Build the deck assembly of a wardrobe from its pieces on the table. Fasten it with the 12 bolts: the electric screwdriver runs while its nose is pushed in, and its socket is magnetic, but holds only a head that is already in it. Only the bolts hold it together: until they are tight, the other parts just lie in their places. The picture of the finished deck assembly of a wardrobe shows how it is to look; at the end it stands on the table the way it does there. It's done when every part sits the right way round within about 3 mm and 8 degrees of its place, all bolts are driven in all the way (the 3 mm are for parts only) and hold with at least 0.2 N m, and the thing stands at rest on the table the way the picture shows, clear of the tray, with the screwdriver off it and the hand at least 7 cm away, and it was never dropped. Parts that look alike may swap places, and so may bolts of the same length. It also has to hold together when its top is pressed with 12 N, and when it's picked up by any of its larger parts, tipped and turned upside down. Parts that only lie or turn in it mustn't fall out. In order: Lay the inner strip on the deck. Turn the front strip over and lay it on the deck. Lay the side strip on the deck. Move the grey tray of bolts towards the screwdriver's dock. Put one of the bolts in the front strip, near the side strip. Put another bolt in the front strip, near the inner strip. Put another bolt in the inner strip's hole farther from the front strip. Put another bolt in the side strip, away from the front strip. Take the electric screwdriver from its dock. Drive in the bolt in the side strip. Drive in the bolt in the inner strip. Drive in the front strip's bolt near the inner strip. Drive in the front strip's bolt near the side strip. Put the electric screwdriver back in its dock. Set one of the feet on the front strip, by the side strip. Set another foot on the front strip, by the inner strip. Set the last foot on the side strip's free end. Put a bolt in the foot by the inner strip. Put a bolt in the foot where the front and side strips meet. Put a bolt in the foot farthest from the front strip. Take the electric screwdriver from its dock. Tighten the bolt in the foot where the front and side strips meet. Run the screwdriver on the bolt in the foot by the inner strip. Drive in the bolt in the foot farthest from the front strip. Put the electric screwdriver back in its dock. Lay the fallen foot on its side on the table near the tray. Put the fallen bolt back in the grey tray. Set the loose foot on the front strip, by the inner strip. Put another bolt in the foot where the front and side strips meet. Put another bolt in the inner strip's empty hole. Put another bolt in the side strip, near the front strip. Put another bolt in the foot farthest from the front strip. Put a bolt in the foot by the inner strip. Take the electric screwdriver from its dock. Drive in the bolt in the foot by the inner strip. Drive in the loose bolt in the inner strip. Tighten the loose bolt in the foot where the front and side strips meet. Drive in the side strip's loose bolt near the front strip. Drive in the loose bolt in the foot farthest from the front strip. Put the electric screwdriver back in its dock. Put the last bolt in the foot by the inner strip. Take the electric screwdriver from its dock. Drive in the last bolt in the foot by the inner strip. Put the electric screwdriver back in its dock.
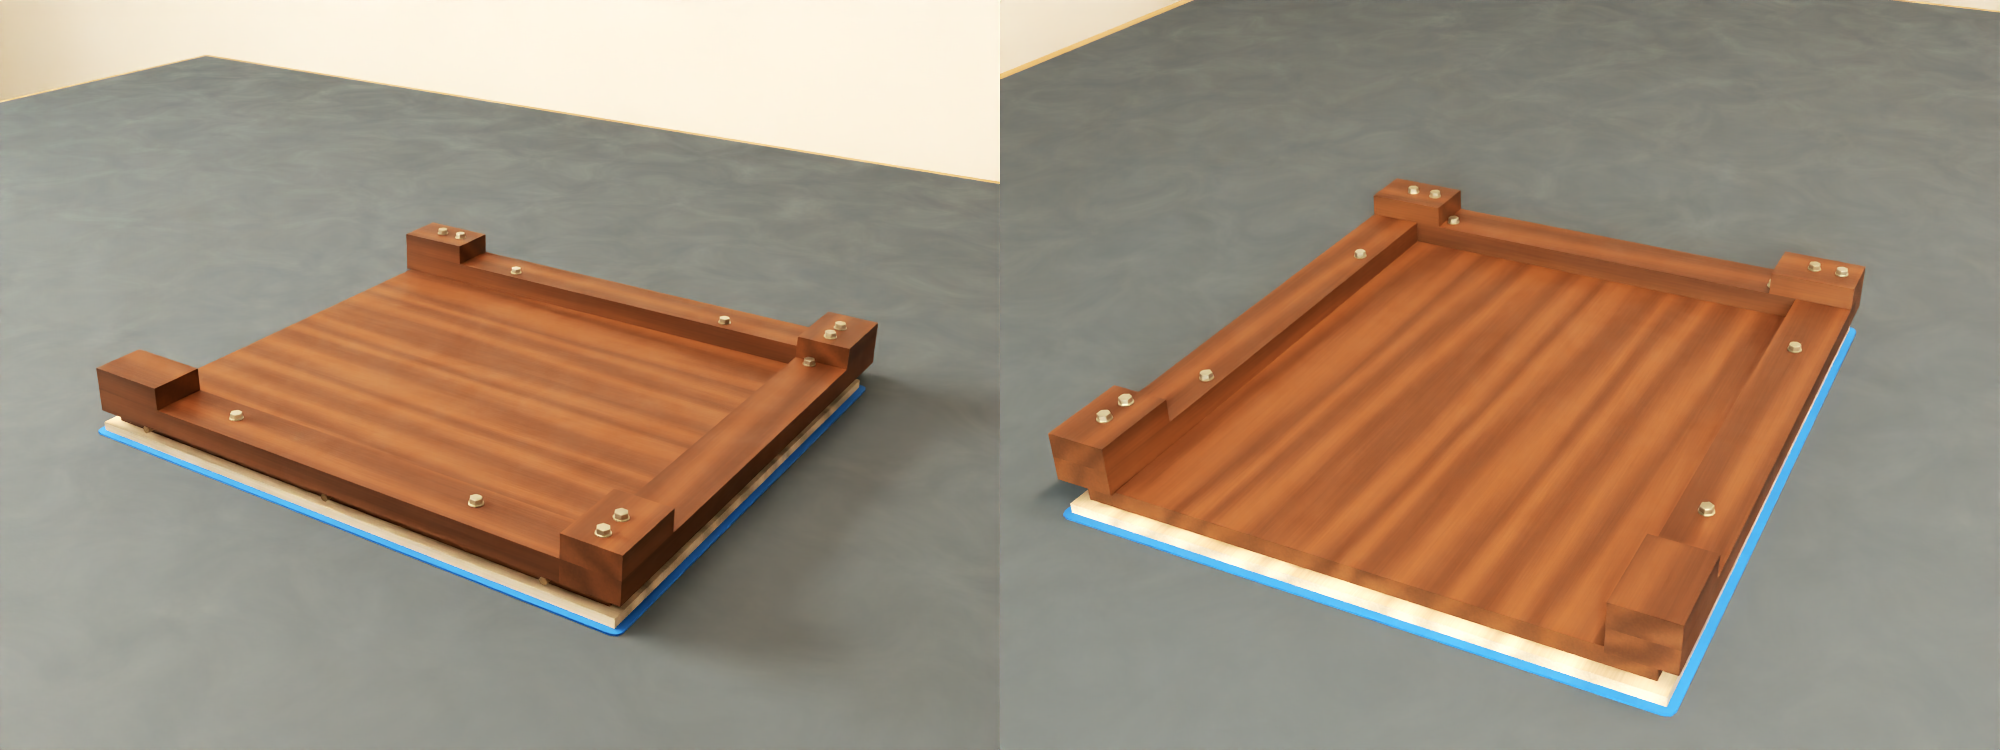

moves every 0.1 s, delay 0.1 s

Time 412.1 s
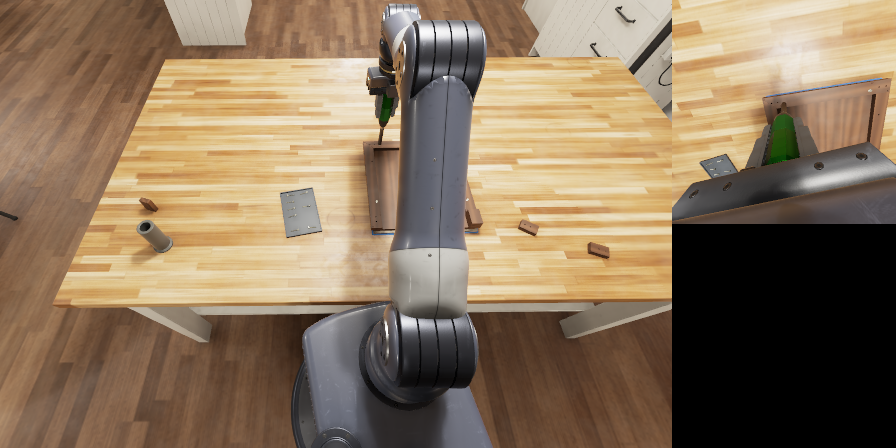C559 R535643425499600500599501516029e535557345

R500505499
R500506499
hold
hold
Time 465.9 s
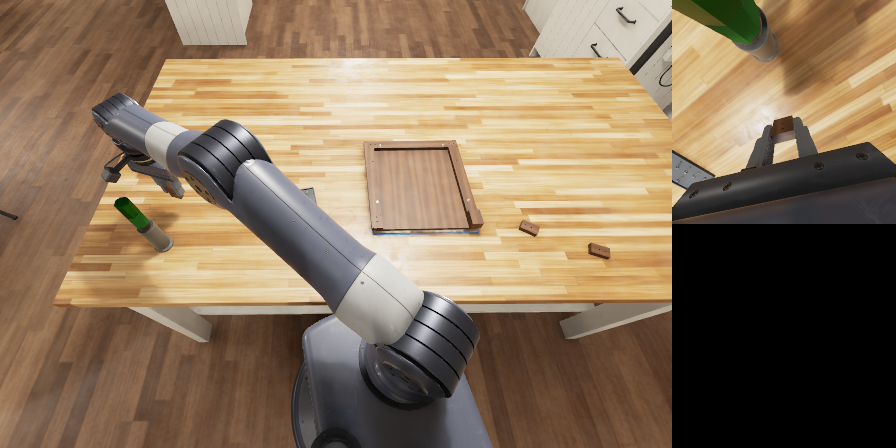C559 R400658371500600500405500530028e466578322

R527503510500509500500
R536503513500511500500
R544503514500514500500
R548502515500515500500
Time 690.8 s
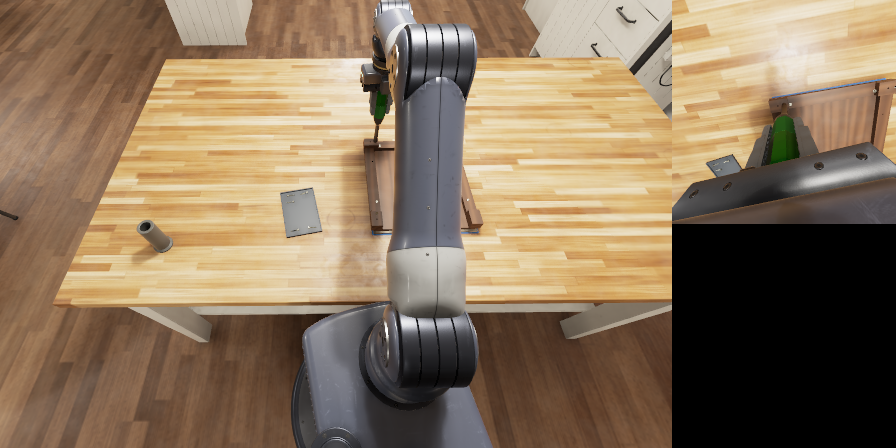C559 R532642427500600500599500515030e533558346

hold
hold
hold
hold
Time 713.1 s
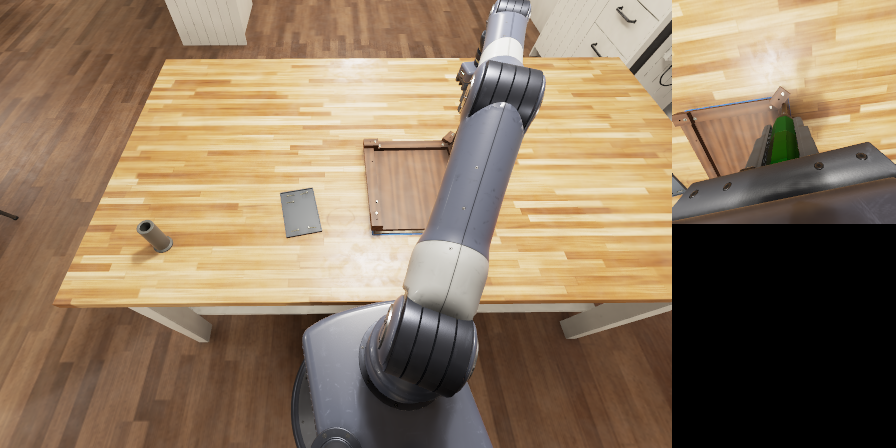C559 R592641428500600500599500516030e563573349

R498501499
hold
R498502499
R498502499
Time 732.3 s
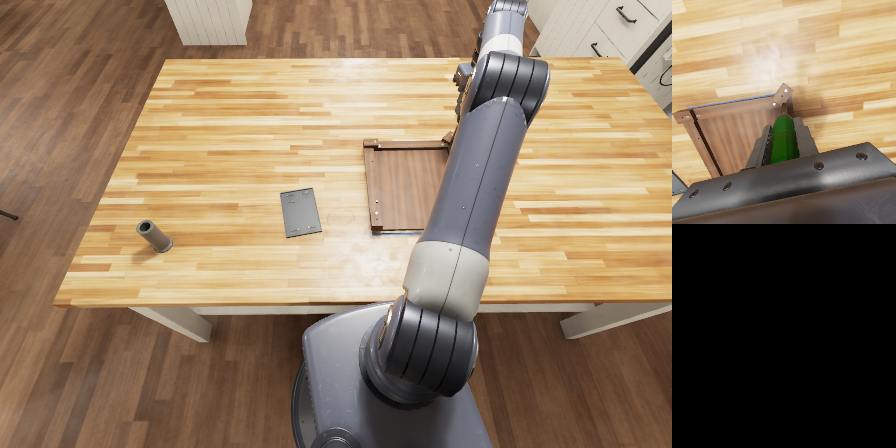C559 R590641426500600500599500516030e561569348

hold
R499499499
R500498500
R501497500
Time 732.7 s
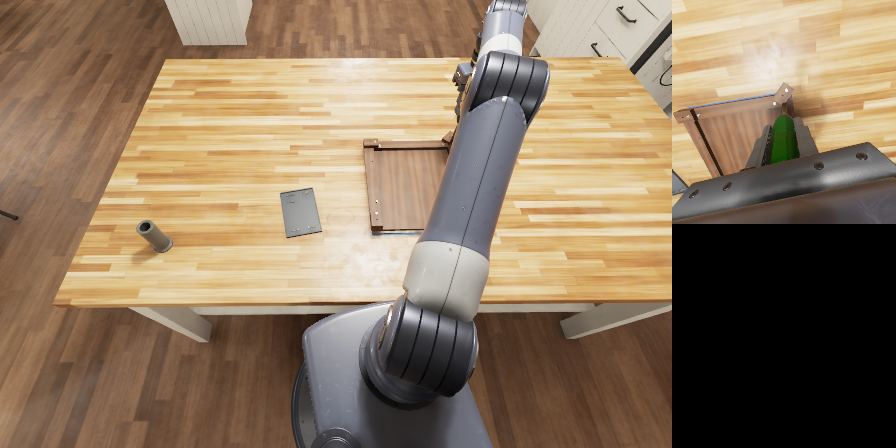C559 R589641426500600500599500516030e561569348

hold
R500496499
R500496499
R500496499
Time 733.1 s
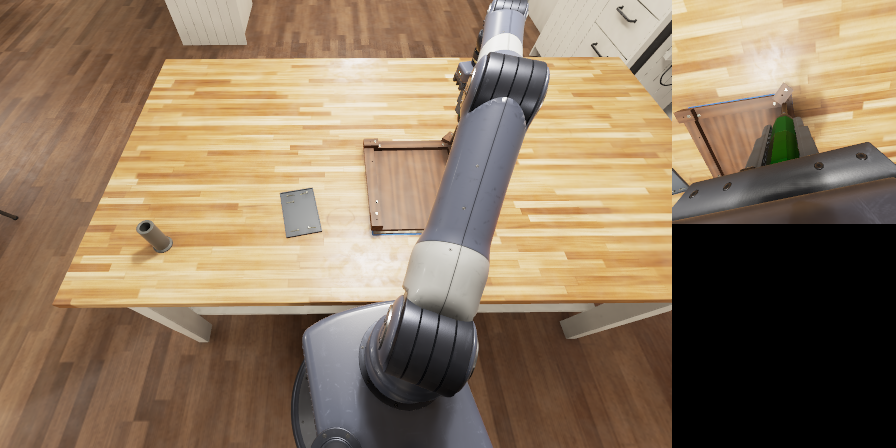C559 R590640426500600500599500516030e561569348

R500496499
R500496499
R500496499
R499496499
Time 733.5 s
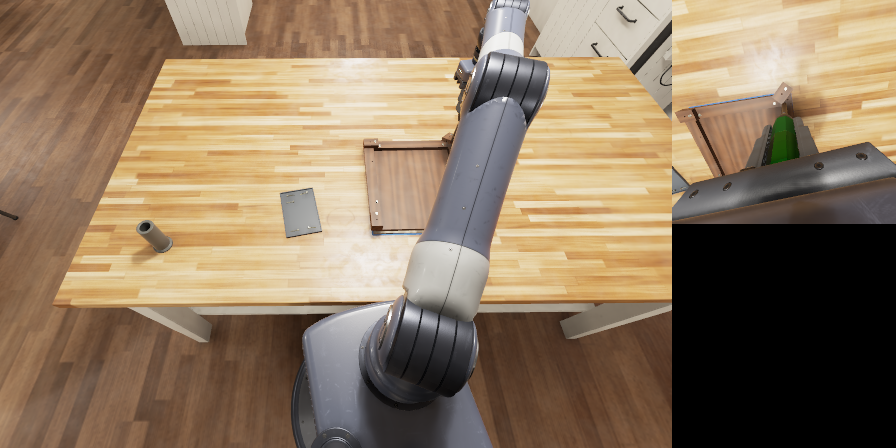C559 R590639426500600500599500516030e561569348

R499495499
R499495499
R500495499
R500494498
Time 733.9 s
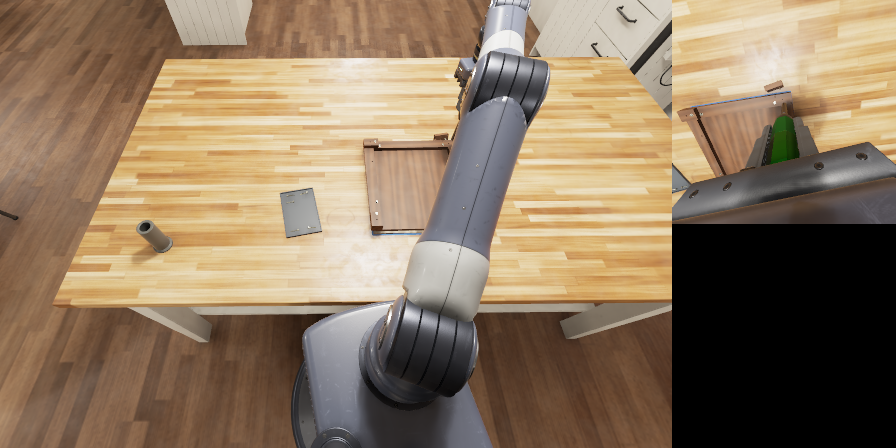C559 R590638426500600499599500516030e561569347

R499493495
R498491493
R498490492
R499490493
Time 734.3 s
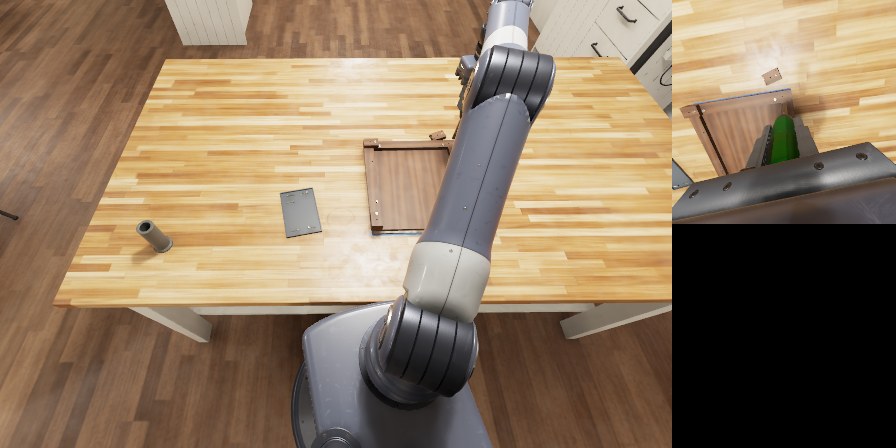C559 R589635424500600500599500516030e560565345

R498490493
R498491493
R498491494
R499494496
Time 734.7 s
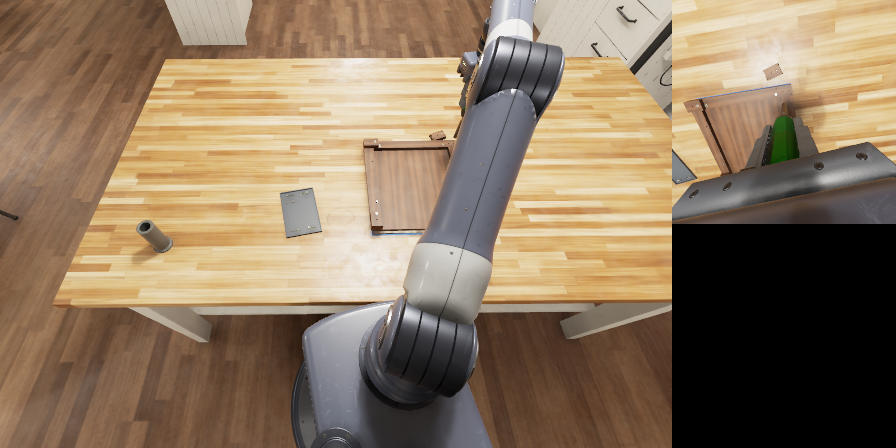C559 R589632422500600500599500516030e560562344

R499496498
hold
R500498499
hold
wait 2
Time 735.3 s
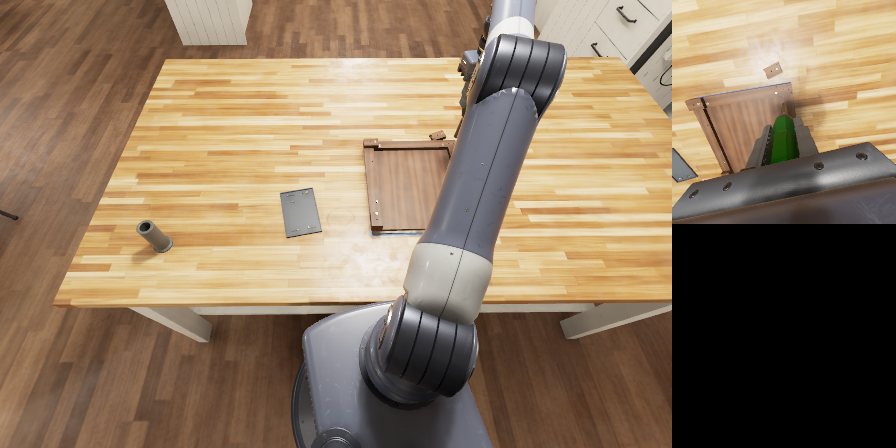C559 R588631422500600500599500516030e560561343

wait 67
R499498497
R496498494
R491498489
R483498482500500499500
R477497475
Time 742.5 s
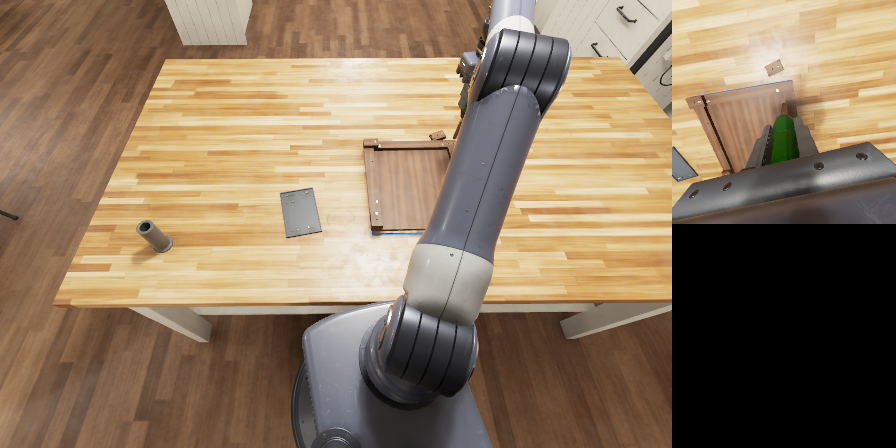C559 R587631419500600500599500516030e558558341

R473496469
R470497466
R465497464
R463497463
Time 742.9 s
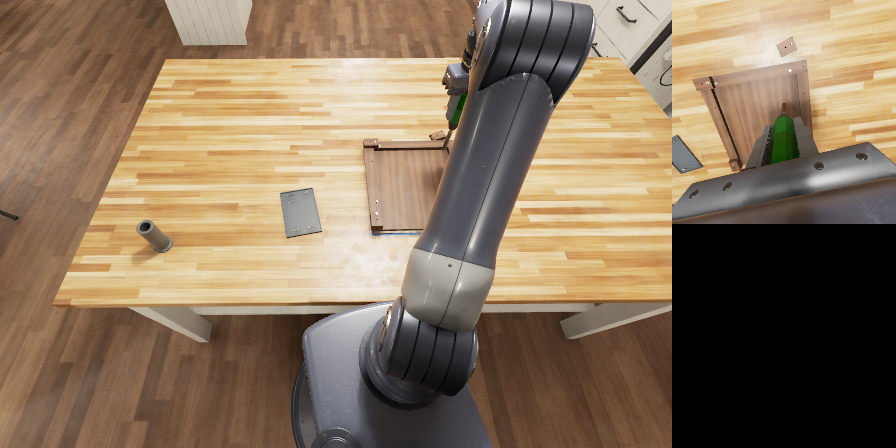C559 R575631407501600500599499516030e551544331

R464497464
R464497464
R465497465
R463497463
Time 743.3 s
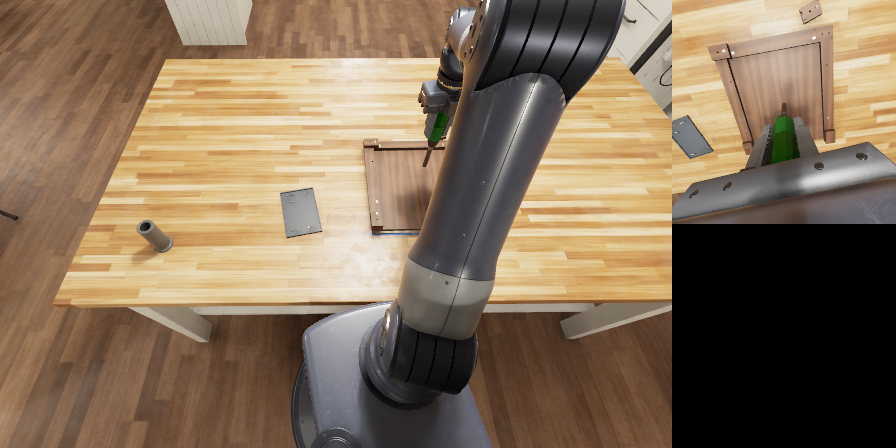C559 R560630392501600500599499516030e543533318

R464498465
R464499465500500501500
R465499464
R467498465
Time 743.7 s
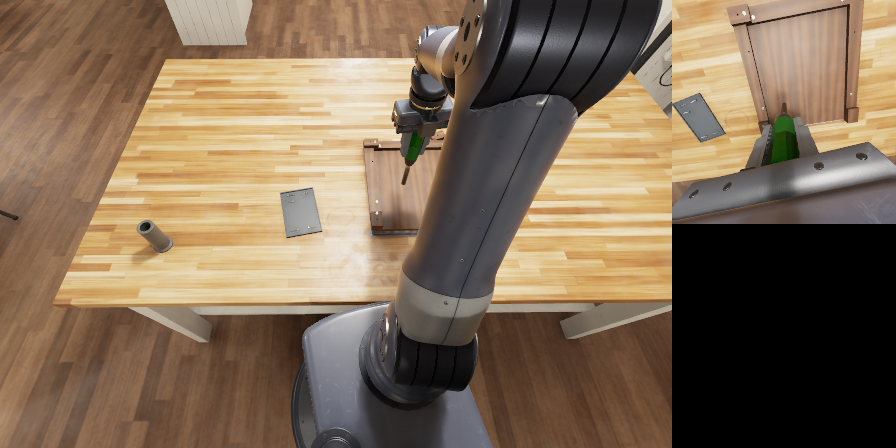C559 R544630376501600500599499516030e537526305

R470498471
R476497478
R484497485
R490497490
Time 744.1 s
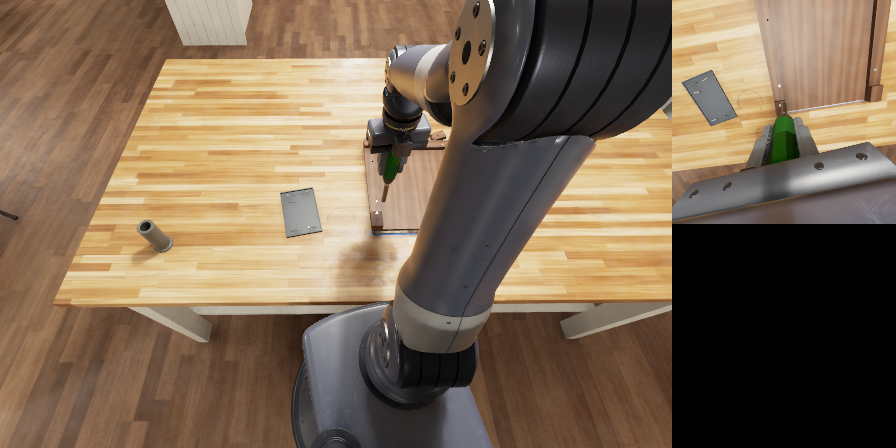C559 R531629363501600500599499516030e533523294

R495498496
R499499499
hold
hold
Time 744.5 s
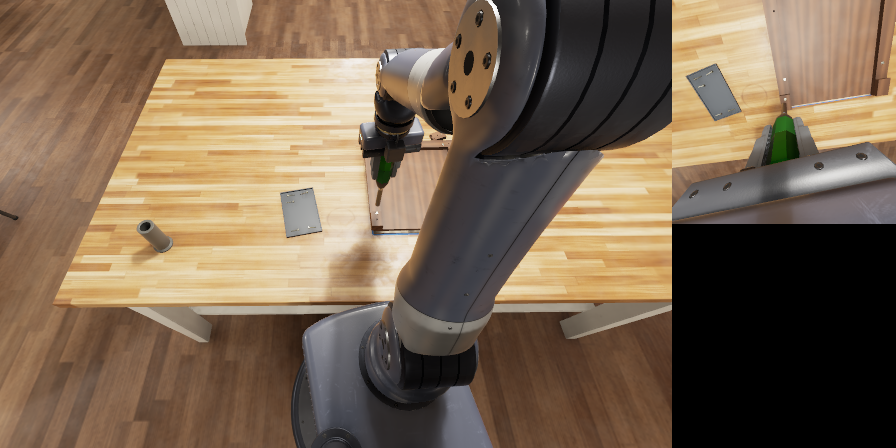C559 R528629361500600500599500516030e532522292

hold
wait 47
R500502500
R500505500
R501508500
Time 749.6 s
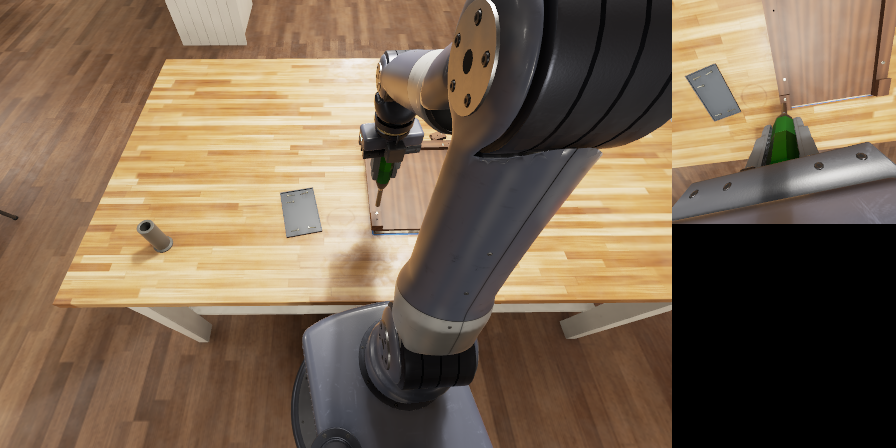C559 R528630361500600499599500516030e532522292

R502510499
R501511499
R500510500
R500507500
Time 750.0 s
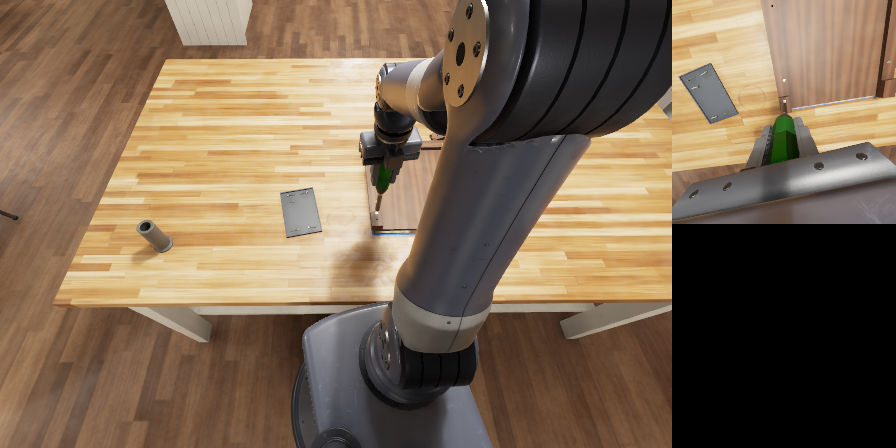C559 R528635361500600499599500516030e532523296

R500504500
hold
hold
hold
R501499500
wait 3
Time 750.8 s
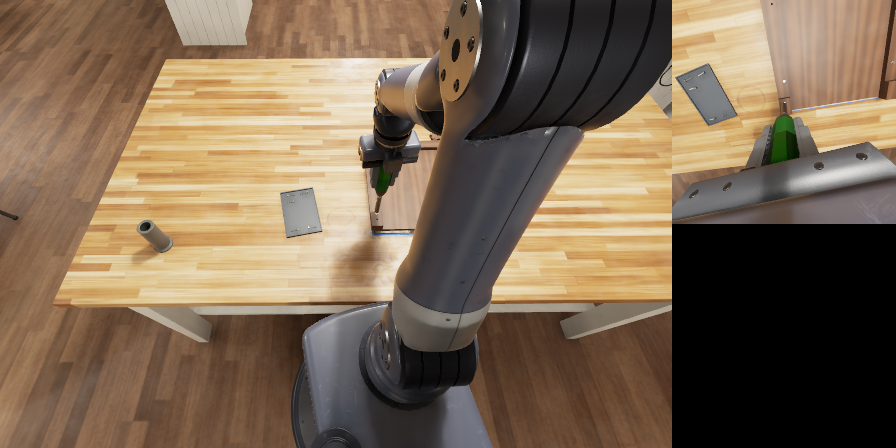C559 R528637361500600500599500516030e532524297

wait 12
R501502499
R501504499
R501506500
R500506500
R500506499
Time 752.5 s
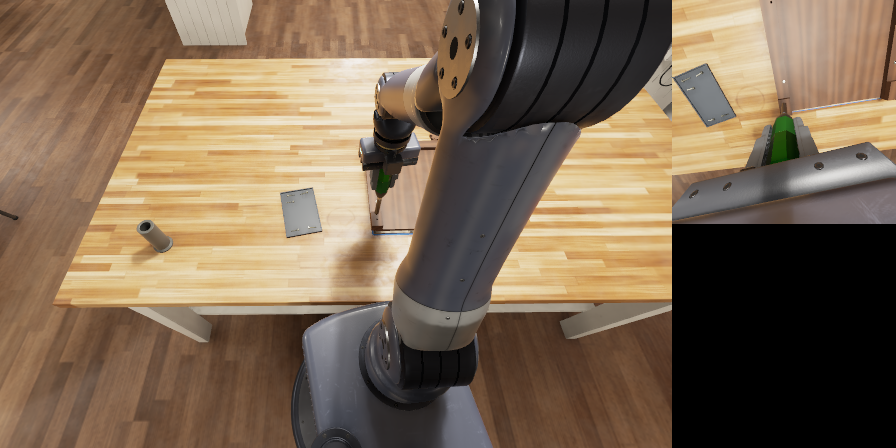C559 R528639361500600500599500516030e532524298

R500505499501499501500
hold
R500503500500500501500
hold
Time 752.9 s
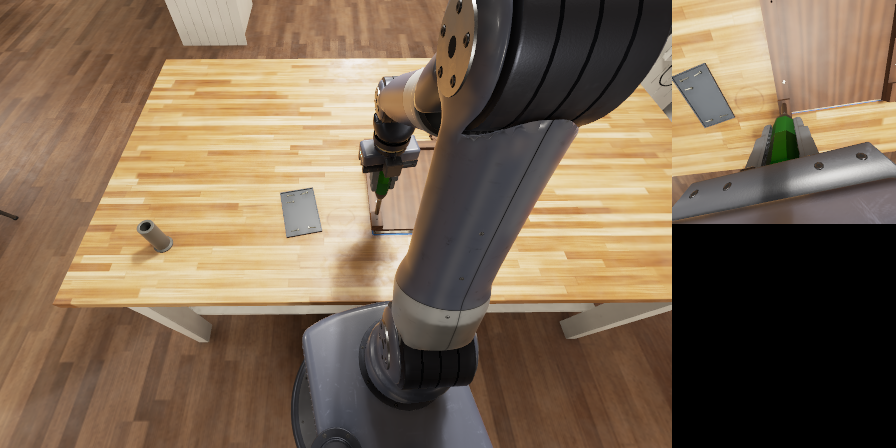C559 R529640361500600500599500517030e532524299

hold
hold
hold
hold
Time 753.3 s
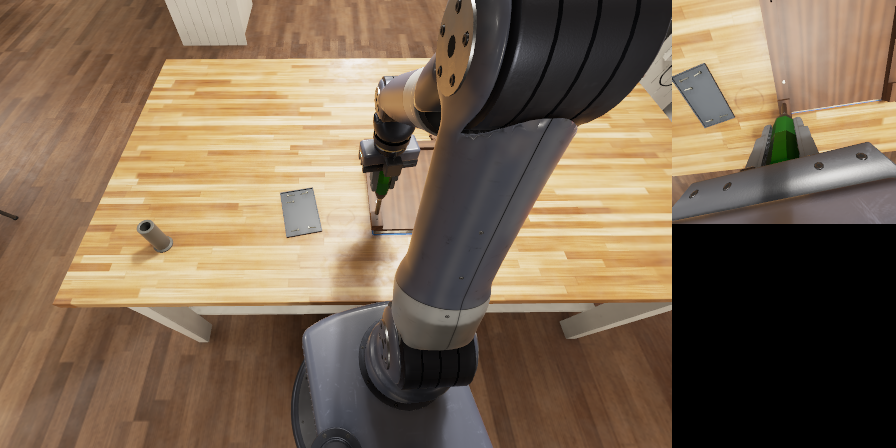C559 R529640361500600500599500516030e532524299

R499503499
hold
hold
hold
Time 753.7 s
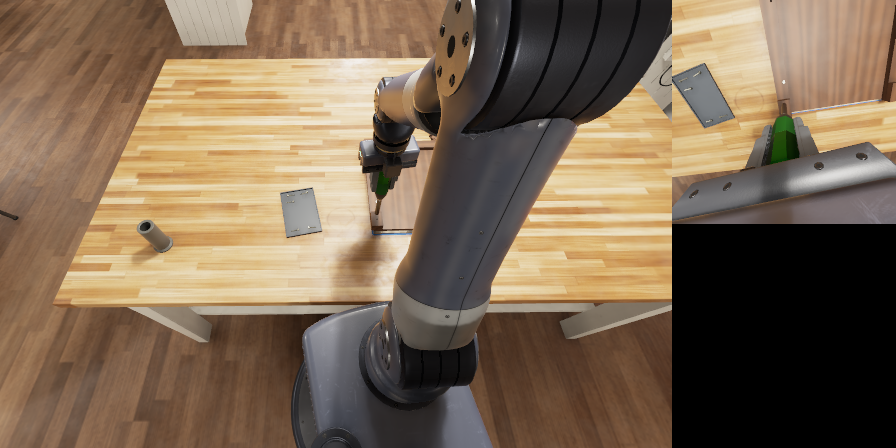C559 R528640361501600500599499516030e532524299

hold
hold
R500503500
hold
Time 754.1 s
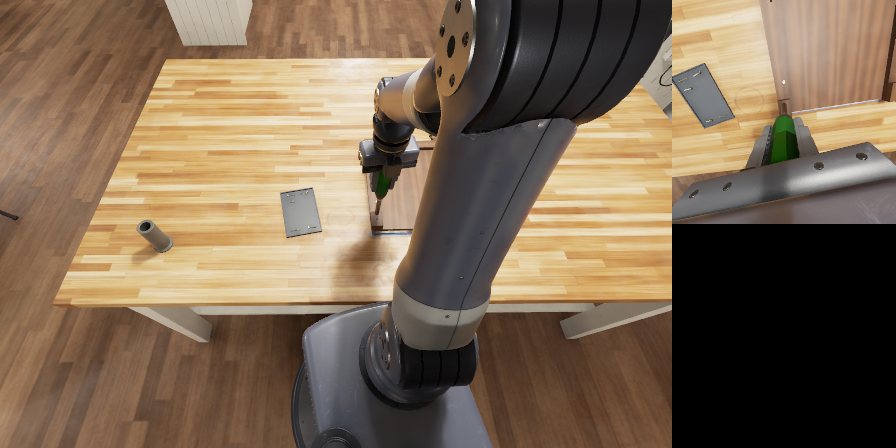C559 R528640361501600500599499516030e532524299

hold
hold
hold
hold
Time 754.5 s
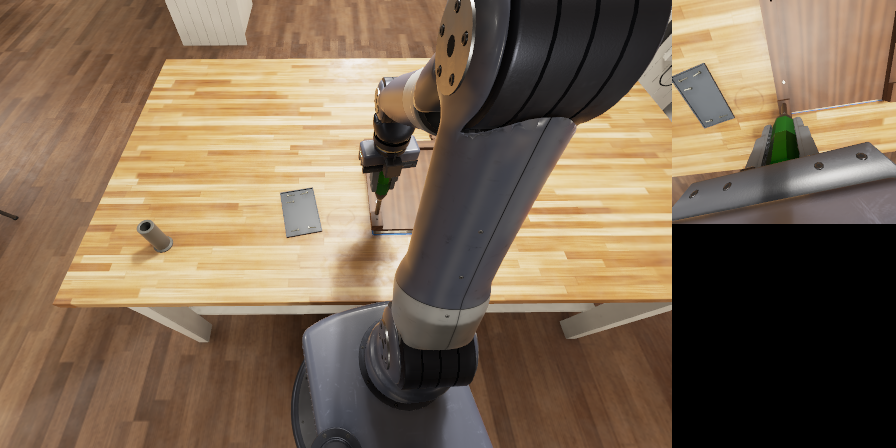C559 R529640361500600500599500516030e532524299

hold
hold
hold
hold
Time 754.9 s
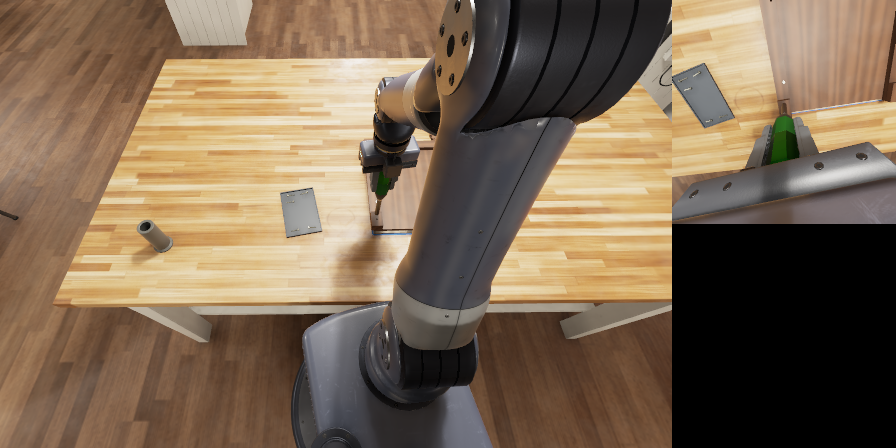C559 R529640361500600500599500516030e532524299

hold
hold
R499503499
R499504499
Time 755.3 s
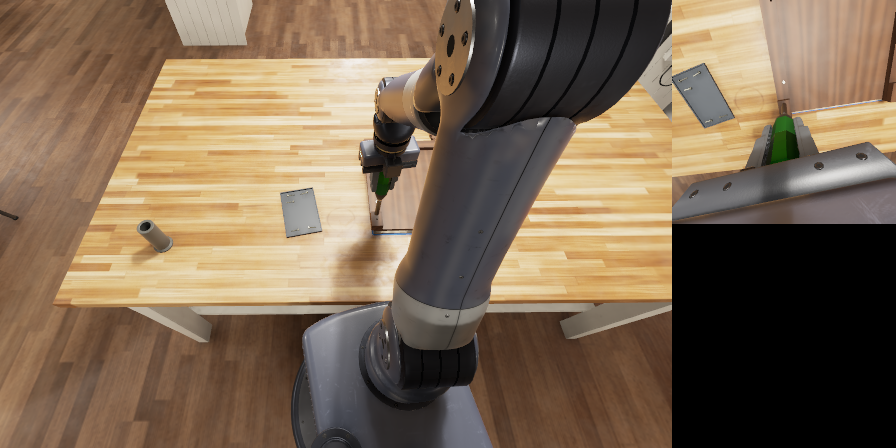C559 R529640361500600500599500516030e532524299

hold
R500504500
hold
hold
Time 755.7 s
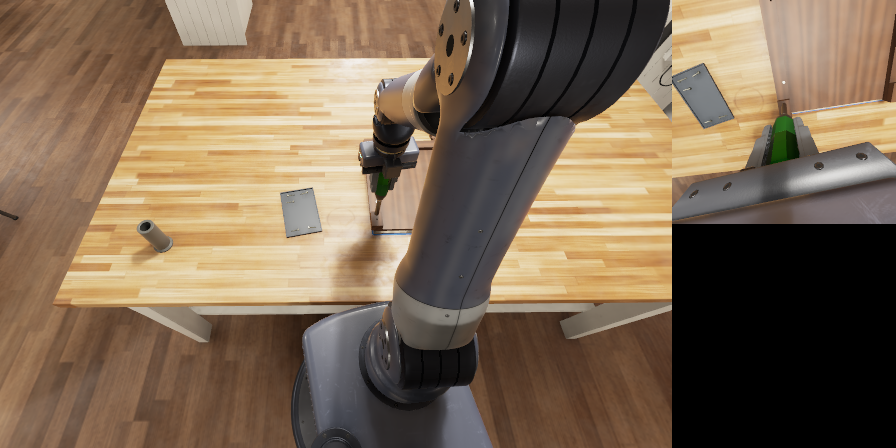C559 R529641361500600500599500516030e532524300

R499504499
hold
hold
R500504500
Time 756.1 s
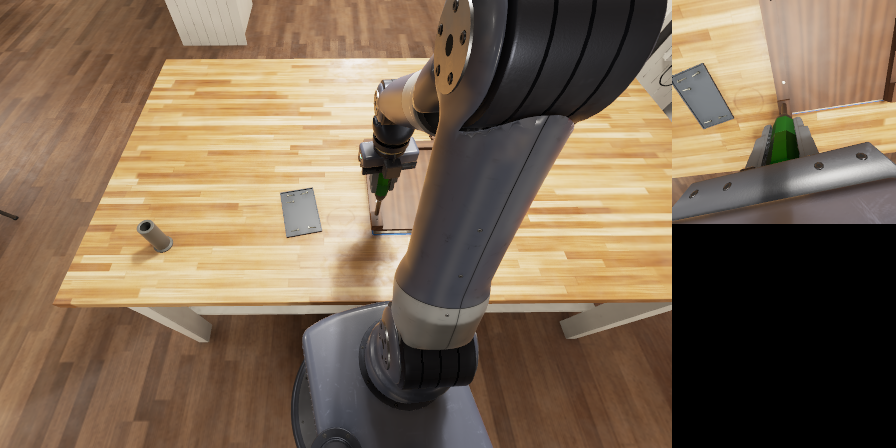C559 R528641361501600500599499516030e532525300

hold
hold
R499504499
hold
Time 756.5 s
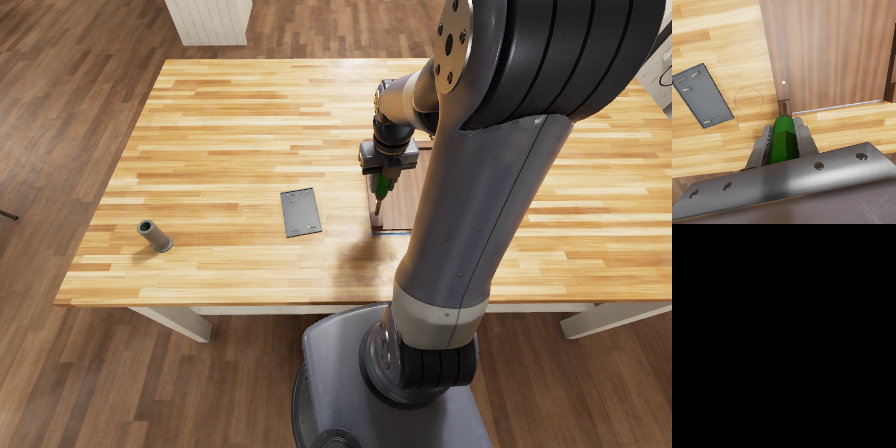C559 R529641361500600500599500516030e532525300

hold
R500505500
hold
hold
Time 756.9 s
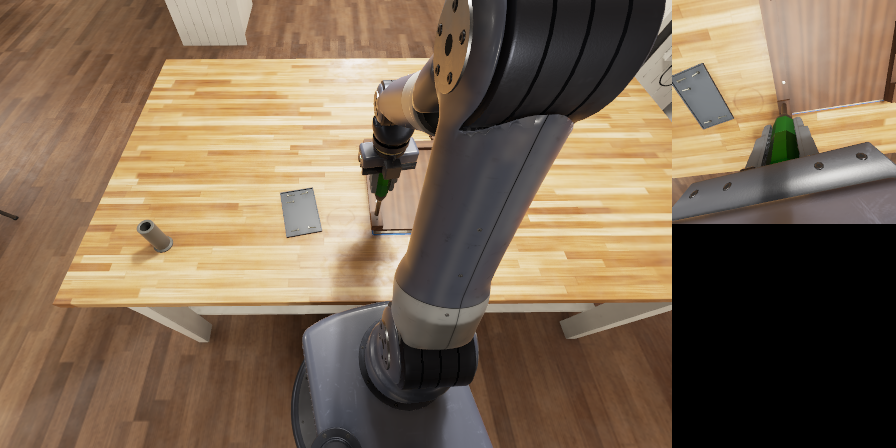C559 R529642361500600500599500516030e532525300

R499504499
hold
hold
hold
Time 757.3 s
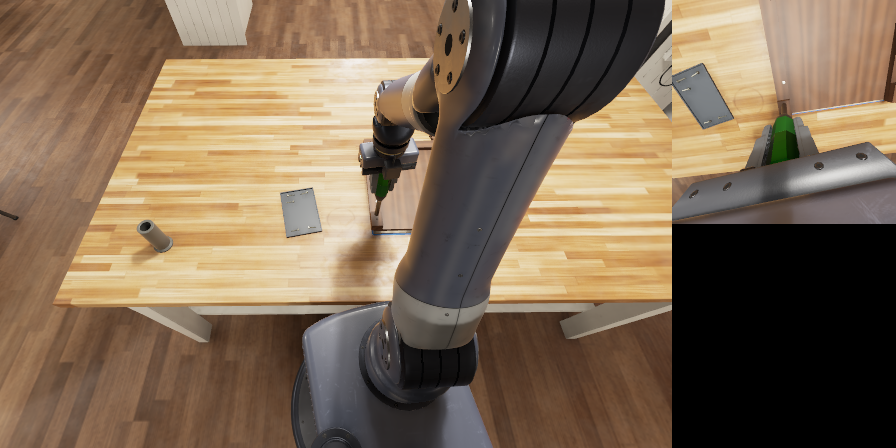C559 R529642361501600500599499517030e532525300

R500505500
hold
hold
hold
